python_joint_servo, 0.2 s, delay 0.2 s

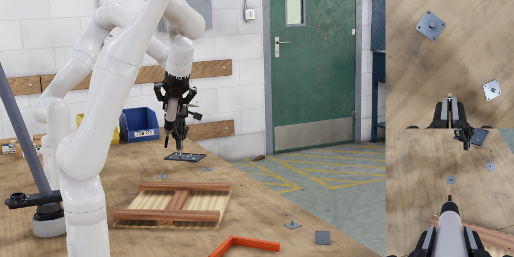R joints 6 28 -46 92 -7 43 32, 410 108 300, 0 57 -82, 95 -25 -18, 32. L joints -32 45 -22 87 1 61 58, 521 416 95, -11 -29 -95, -68 -68 28, 2. Camera -75 -1509 584, 31 93 -21, 94 -33 -5
right.servo_j([0.102, 0.482, -0.805, 1.604, -0.123, 0.749, 0.560])
right.gripper.move(0.032)
left.servo_j([-0.562, 0.790, -0.379, 1.521, 0.023, 1.058, 1.020])
left.gripper.move(0.002)

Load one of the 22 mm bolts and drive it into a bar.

right.servo_j([0.099, 0.480, -0.807, 1.605, -0.126, 0.749, 0.563])
right.gripper.move(0.022)
left.servo_j([-0.786, 0.765, -0.622, 1.771, -0.069, 0.937, 1.418])
left.gripper.move(0.000)
